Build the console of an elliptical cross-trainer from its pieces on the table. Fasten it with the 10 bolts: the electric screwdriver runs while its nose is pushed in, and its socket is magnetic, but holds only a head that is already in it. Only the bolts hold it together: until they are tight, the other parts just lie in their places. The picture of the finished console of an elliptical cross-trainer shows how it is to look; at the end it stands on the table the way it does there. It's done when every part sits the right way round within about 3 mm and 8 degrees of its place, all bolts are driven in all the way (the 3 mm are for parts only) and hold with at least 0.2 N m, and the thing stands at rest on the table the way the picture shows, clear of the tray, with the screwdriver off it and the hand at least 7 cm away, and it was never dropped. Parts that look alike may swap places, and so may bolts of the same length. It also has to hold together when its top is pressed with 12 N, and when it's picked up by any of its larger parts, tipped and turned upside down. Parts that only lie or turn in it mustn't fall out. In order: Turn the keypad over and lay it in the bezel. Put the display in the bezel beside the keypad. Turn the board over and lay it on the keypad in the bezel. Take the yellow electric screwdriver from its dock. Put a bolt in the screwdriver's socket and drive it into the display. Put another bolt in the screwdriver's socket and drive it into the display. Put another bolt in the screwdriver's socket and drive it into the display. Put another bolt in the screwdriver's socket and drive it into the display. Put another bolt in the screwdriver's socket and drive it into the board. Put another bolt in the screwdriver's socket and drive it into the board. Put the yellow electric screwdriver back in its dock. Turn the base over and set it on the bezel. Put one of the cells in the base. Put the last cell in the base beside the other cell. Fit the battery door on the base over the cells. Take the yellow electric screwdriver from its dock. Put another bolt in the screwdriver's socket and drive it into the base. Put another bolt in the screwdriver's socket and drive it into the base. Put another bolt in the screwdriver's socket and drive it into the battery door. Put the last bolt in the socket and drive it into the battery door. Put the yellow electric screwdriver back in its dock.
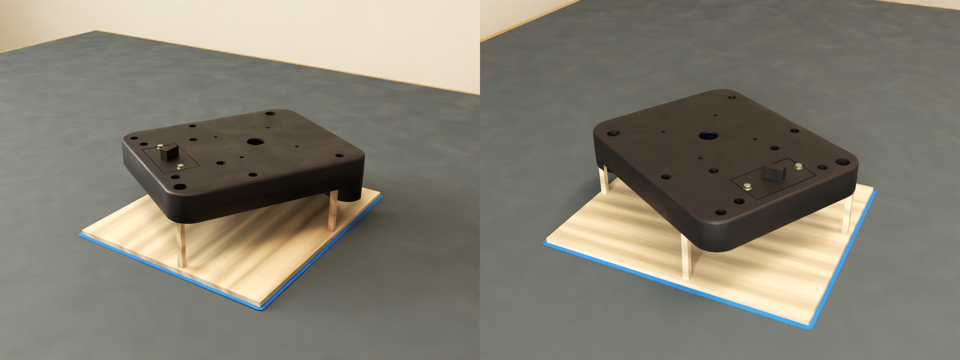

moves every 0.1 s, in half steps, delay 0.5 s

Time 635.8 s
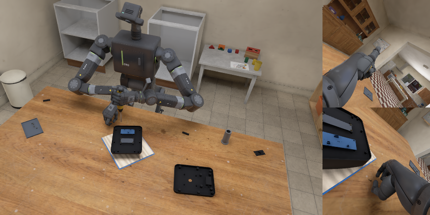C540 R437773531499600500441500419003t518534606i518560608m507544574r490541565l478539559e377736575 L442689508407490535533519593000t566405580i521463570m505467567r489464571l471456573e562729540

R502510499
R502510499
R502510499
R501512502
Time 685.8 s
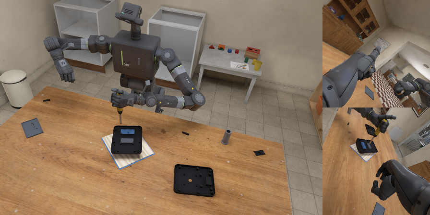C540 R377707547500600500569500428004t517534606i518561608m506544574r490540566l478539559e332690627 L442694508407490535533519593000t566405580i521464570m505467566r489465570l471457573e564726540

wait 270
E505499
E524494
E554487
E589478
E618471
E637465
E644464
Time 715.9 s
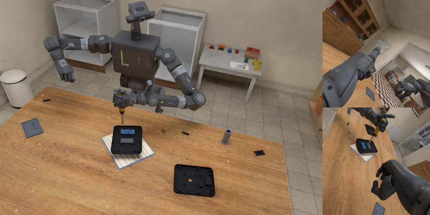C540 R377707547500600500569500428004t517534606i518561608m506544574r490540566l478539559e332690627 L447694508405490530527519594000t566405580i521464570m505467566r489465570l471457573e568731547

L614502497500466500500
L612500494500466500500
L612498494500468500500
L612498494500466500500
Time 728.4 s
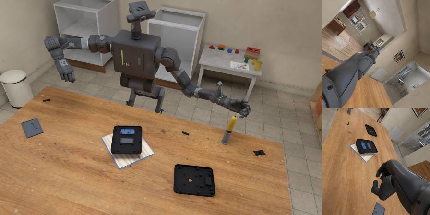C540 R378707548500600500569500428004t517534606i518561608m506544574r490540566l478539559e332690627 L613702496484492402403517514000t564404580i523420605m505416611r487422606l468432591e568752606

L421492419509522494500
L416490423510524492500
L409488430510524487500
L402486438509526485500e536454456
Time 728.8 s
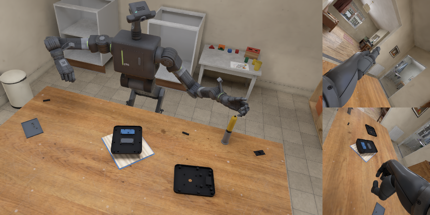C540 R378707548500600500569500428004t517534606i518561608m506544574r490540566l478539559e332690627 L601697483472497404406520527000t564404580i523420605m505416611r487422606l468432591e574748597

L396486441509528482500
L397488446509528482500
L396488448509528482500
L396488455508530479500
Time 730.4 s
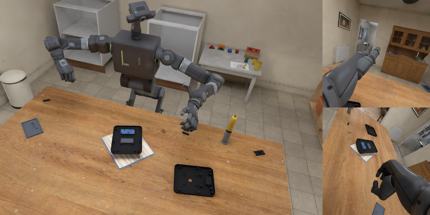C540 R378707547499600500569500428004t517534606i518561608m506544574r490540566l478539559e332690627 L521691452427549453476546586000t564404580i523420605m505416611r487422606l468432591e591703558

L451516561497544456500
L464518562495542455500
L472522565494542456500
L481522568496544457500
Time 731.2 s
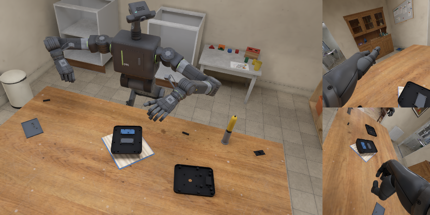C540 R378707547500600500569500428004t517534606i518561608m506544574r490540566l478539559e332690627 L497697472452586486551541575000t564404580i523420605m505416611r487422606l468432591e583701546

L529518583500542465500
L532514578502536471500
L530510570503532476500
L526508556502524482500
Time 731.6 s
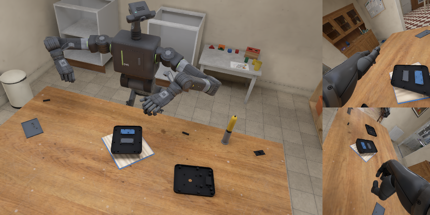C540 R378707547500600500569500428004t517534606i518561608m506544574r490540566l478539559e332690627 L498703488475597495580524555000t564404580i523420605m505416611r487422606l468432591e583699545

L518504544501518487500
L511504528502510492500
L504500512502506497500
hold
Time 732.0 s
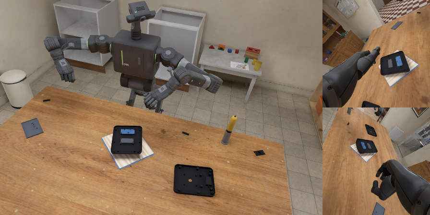C540 R378707548500600500569500428004t517534606i518561608m506544574r490540566l478539559e332690627 L504706503494600498594506532000t564404580i523420605m505416611r487422606l468432591e586696548

hold
hold
hold
hold
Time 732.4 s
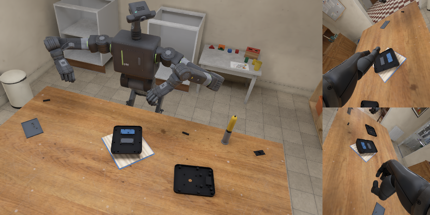C540 R378707548500600500569500428004t517534606i518561608m506544574r490540566l478539559e332690627 L507707509501600499597500524000t564404580i523420605m505416611r487422606l468432591e588695550

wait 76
B500502500
B501507500
L502500501 B502515500
B502522500
B503530500
B504537500
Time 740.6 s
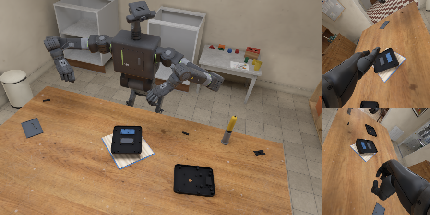C540 R378707548500600500569500428004t517534606i518561608m506544574r490540566l478539559e332690627 L507707509500600499597500524000t564404580i523420605m505416611r487422606l468432591e588695550

B505543500
B505548500
B505554500
B506559499
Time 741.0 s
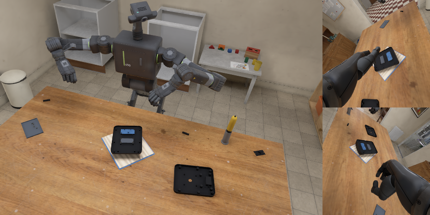C540 R383707545500600500569500428004t517534606i518561608m506544574r490540566l478539559e340690624 L513707507501600499597499524000t564404580i523420605m505416611r487422606l468432591e596695547

B507563499
B507567500
B507569500
B507571500
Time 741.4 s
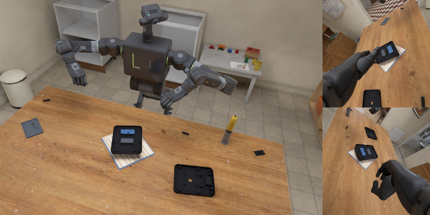C540 R401707538500600500569500428004t517534606i518561608m506544574r490540566l478539559e358690617 L531707500501600499597500524000t564404580i523420605m505416611r487422606l468432591e614695539

B507571500
B507570500
B508571499
B508570499
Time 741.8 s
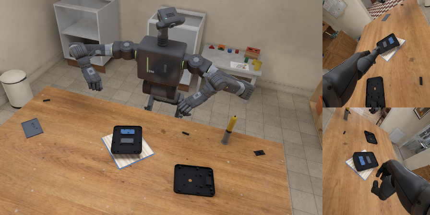C540 R426707528500600500569500428004t517534606i518561608m506544574r490540566l478539559e384690606 L556707489501600499597500524000t564404580i523420605m505416611r487422606l468432591e639695529

B507566500
B506563500
B506559500
B505553500
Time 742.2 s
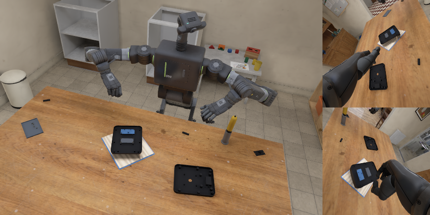C540 R453707517500600500569500428004t517534606i518561608m506544574r490540566l478539559e411690595 L583707478501600499597500523000t564404580i523420605m505416611r487422606l468432591e667695517

B505549500
B505544500
B504537500
B503529500
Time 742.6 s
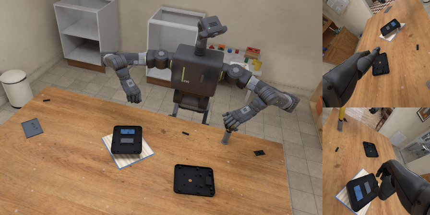C540 R479707506499600500569500428004t517534606i518561608m506544574r490540566l478539559e436690585 L609707467500600500597500523000t564404580i523420605m505416611r487422606l468432591e691695507

B502522500
B502515500
B501508500
hold
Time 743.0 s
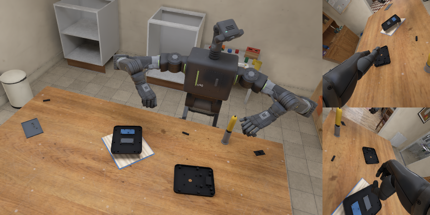C540 R497707499499600500569500428004t517534606i518561608m506544574r490540566l478539559e453690578 L627707460500600499597500523000t564404580i523420605m505416611r487422606l468432591e709695500

hold
hold
hold
hold
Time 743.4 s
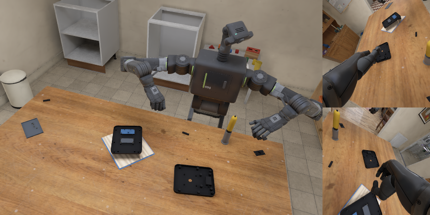C540 R505707495499600500569500428004t517534606i518561608m506544574r490540566l478539559e460690576 L635707457500600499597500523000t564404580i523420605m505416611r487422606l468432591e715695497

hold
hold
hold
hold
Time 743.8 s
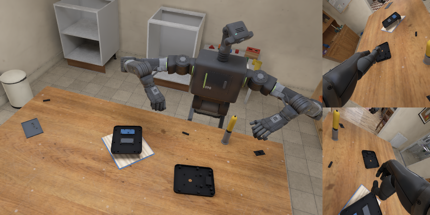C540 R505707495500600500569500428004t517534606i518561608m506544574r490540566l478539559e460690575 L635707457501600499597500523000t564404580i523420605m505416611r487422606l468432591e715695497

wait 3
E494502
E473509
E440520
E406531
E380540
E369544
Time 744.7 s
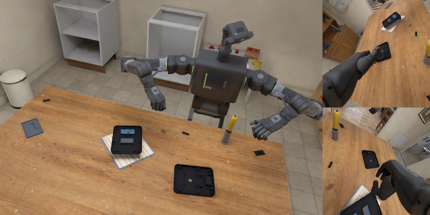C540 R505707495500600500569500428004t517534606i518561608m506544574r490540566l478539559e460690575 L635707457500600499597500523000t564404580i523420605m505416611r487422606l468432591e715695497

E375542
E398534
E433522
hold
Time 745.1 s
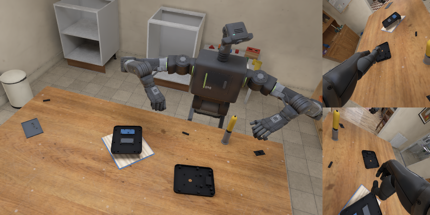C540 R505707495500600500569500428004t517534606i518561608m506544574r490540566l478539559e460690575 L635707457500600499597500523000t564404580i523420605m505416611r487422606l468432591e715695497

hold
hold
hold
hold
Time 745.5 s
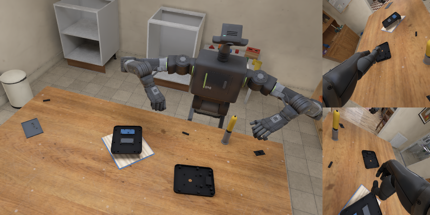C540 R505707495500600500569500428004t517534606i518561608m506544574r490540566l478539559e460690575 L635707457500600499597500523000t564404580i523420605m505416611r487422606l468432591e715695497

hold
hold
hold
hold
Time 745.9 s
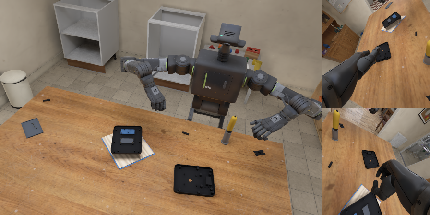C540 R505707495500600500569500428004t517534606i518561608m506544574r490540566l478539559e460690575 L635707457500600499597500523000t564404580i523420605m505416611r487422606l468432591e715695497

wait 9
Rt500499501i500501502m500500501
Rt501492509i498510511m499501510
Rt501480516i499525517m498513533
Rt501466516i502537513m498541547
Rt499467508i506531504m500554537
Rt497476500i506517499m501546516
Rt497488498i505506499m502526502
hold
Rm501504499
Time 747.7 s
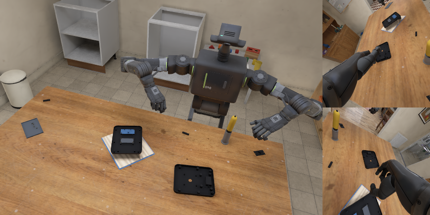C540 R505707495500600500569500428045t518513623i517588626m504557610r490540566l478539559e460690575 L635707457500600499597500523000t564404580i523420605m505416611r487422606l468432591e715695497

hold
hold
hold
hold
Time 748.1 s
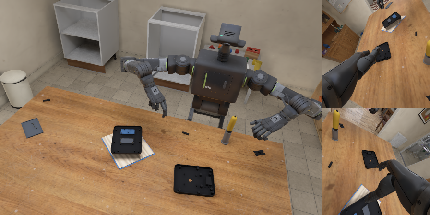C540 R505707495500600500569500428096t515488623i524605624m506605626r490540566l478539559e460690575 L635707457500600499597500523000t564404580i523420605m505416611r487422606l468432591e715695497

hold
R505502496500498500500t500509501i500495500m500495500
R517512489500496500500t500514501i500490500m500490500
R534526475500490500500t500515501i500490500m500488500
R553538459500486500500t500512500i500493499m500488500
R564546448500482500500t500506500i500492499m500488500
R574550441500478500500t500502500i500500499m500499500
R580552439500476500500t500511500i500496500m500497500
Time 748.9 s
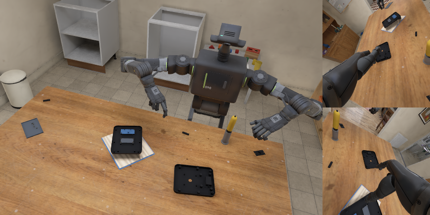C540 R506708495500600500570500429088t515497624i524598627m506601625r490540566l478539559e460691574 L635707457500600499597500523000t564404580i523420605m505416611r487422606l468432591e715695497

R583554440500478500500t501525497i499490500m500491499r500500497l501500498
R585556442498478501500t502537492i499482500m500483497
R585556442498478499500t500492500i500498500m500498500r500500501l500500501e542532415
R581554443498478499500r500500502
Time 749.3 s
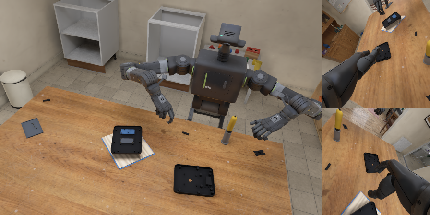C540 R518717485500600500578500437066t515507624i524588625m506588625r490540566l478539559e462697560 L635707457501600499597500523000t564404580i523420605m505416611r487422606l468432591e715695497

R579552443498478501500r500500502
R579552443498478501500
R580550445500478500500
R580552445499478498500
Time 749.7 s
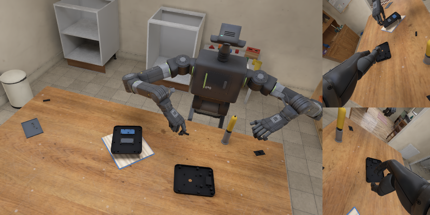C540 R534728473500600500587501450028t516534621i523576625m506577624r490540564l479539558e469704542 L635707457501600499597500523000t564404580i523420605m505416611r487422606l468432591e715695497

R579552443498478499500
R581554441498478499500
R581554441498478501500
R579552443498478501500
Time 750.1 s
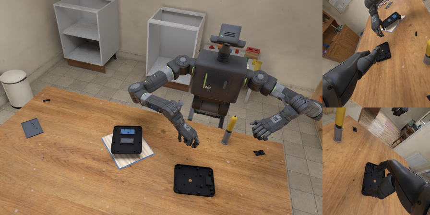C540 R549738462500600500593501463058t515511624i524583625m506583625r490540566l478539560e481710526 L635707456500600499597500523000t564404580i523420605m505416611r487422606l468432591e715695497

R575550449498478501500
R564546456498482499500
R547546467498486499500e569502471
R529546479
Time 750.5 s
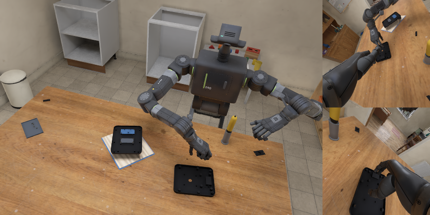C540 R565749450500600501597500478058t515510624i524583625m506583625r490540566l478539560e497714513 L635707456500600499597500523000t564404580i523420605m505416611r487422606l468432591e715695497

R512540490498496501500
R502530499
hold
R499504502
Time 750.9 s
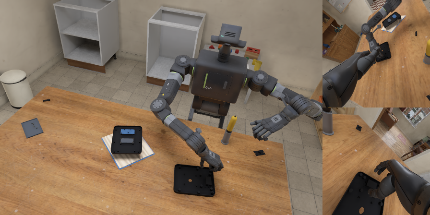C540 R578759441500600500600500490058t515510624i524583625m506583625r490540566l478539560e513716505 L635707456500600499597500523000t564404580i523420605m505416611r487422606l468432591e715695497

hold
hold
hold
hold
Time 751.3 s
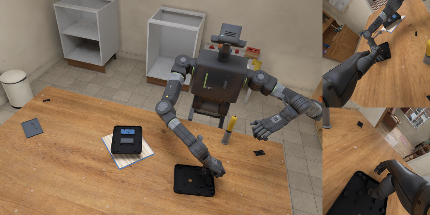C540 R580766439500600500600500492058t515510624i524583625m506583625r490540566l478539560e517718504 L635707456500600500597500523000t564404580i523420605m505416611r487422606l468432591e715695497

R499496502
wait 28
R501502502
R501508504
R501512504
R501512504
R501510502
R501512502
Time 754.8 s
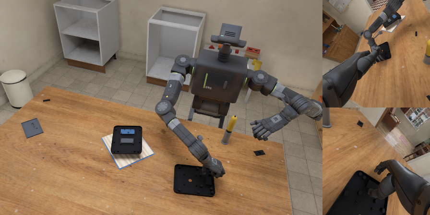C540 R580766439500600500600500492058t515510624i524583625m506583625r490540566l478539560e517718504 L635707456500600500597500523000t564404580i523420605m505416611r487422606l468432591e715695497

R499512502
R499512502
R497510503
R499510502
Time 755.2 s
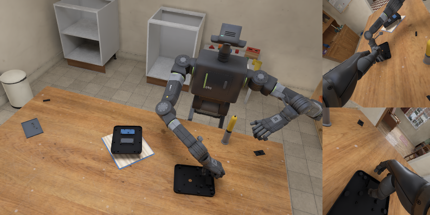C540 R580768440500600500600500492058t515510624i524583625m506583625r490540566l478539560e518719505 L635707456500600500597500523000t564404580i523420605m505416611r487422606l468432591e715695497

R496510501
R498510501
R498510501
R499510502
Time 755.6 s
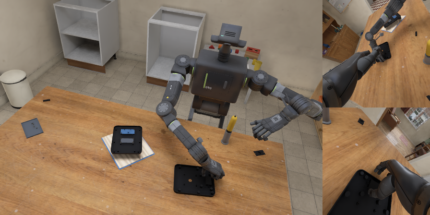C540 R580771439500600500600500492058t515510624i524583625m506583625r490540566l478539560e518720505 L635707456500600500597500523000t564404580i523420605m505416611r487422606l468432591e715695497

R499512502
R499512502
R499510502
R499508502
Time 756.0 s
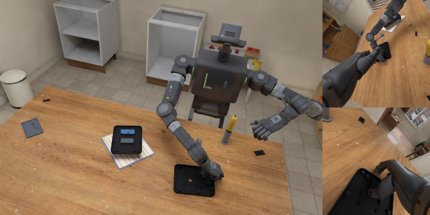C540 R580773439500600500600500492058t515510624i524583625m506583625r490540566l478539560e519721505 L635707456500600499597500523000t564404580i523420605m505416611r487422606l468432591e715695497

hold
R499498502
Rt499501500
hold
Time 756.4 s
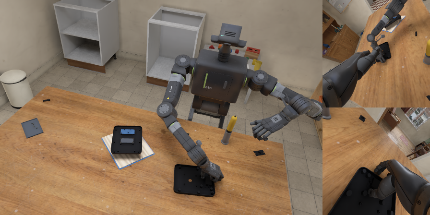C540 R580776439500600500600500492058t515510624i524583625m506583625r490540566l478539560e520722506 L635707456500600500597500523000t564404580i523420605m505416611r487422606l468432591e715695497

hold
hold
Rt499500501
hold
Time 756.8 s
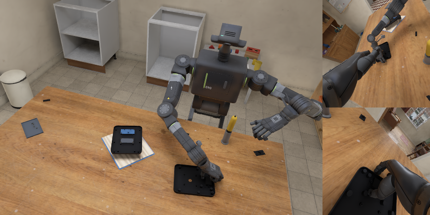C540 R580776440499600500600501492058t515510624i524583625m506583625r490540566l478539560e520722506 L635707456500600500597500523000t564404580i523420605m505416611r487422606l468432591e715695497

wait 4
R498498501t499500499
R499494502t499499499i500499500
Rt500503499i500495500m500495500
Rt500505500
Rt500505500i500495500m500495500
Rt500505500i500495500m500495500
Rt500504500i500495500m500495500
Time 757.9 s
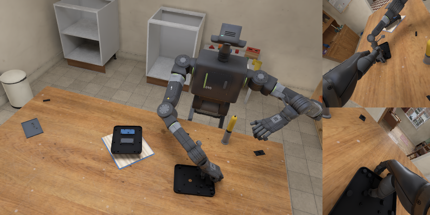C540 R580776439499600500600501492058t515510625i524583625m506583625r490540566l478539560e520722506 L635707456500600500597500523000t564404580i523420605m505416611r487422606l468432591e715695497

Rt500504500i500495500m500495500
Rt500504500i500495500m500495500
Rt501508499i500496499m500497499
Rt502523495i499490498m500490497r500500498l501500498
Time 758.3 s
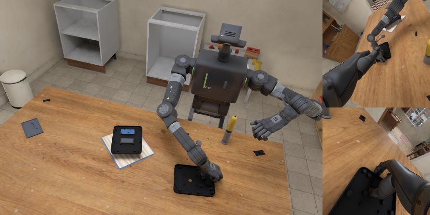C540 R580776440500600500600500492048t515515624i524577625m506578625r490540566l478539560e519722506 L635707456500600500597500523000t564404580i523420605m505416611r487422606l468432591e715695497

Rt503536488i498483495m499484494r500500497
Rt504538487i498481495m499482493r500500497l501500497
Rt504538486i498479494m499480493r500500497
Rr500500497l500500498
Rr500500497l500500498
